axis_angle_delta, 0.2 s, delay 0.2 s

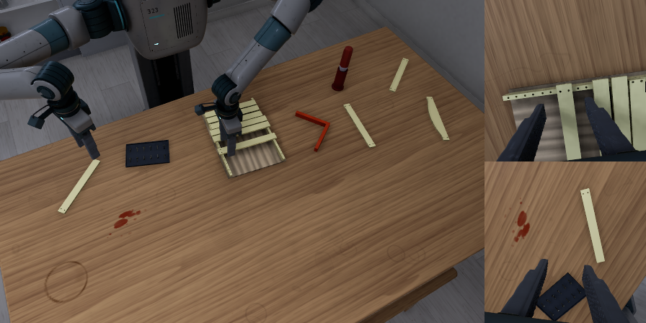R 481 -400 218, 0 1 -100, -94 -34 0, 52. L 537 8 57, 0 -1 -100, -99 10 0, 59. Base. Camera 1269 -336 1133, -50 27 -82, 46 89 2

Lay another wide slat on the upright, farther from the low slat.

right position: 0.0 0.0 0.0
left position: 1.9 6.7 3.3; rotation: 0.00 0.01 1.00 11.5; gripper: 7.2
base: 0.0 0.0 0.0
